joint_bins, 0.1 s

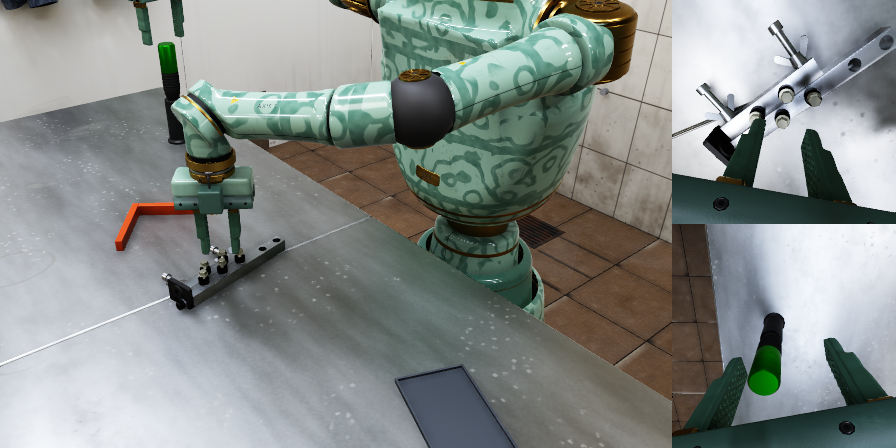R joints 129 89 -97 98 -139 139 33, 406 -530 253, 0 1 -100, 97 24 0, 70. L joints 96 0 -95 59 118 -100 144, 577 -17 73, -1 0 -100, -81 59 1, 34. Torso joints 238. Base. Camera 951 760 613, -52 -68 -51, -79 61 0

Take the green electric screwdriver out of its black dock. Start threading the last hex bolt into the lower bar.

128 131 130 125 124 131 120 162 128 128 128 128 128 128 128 78 128 128 128 128
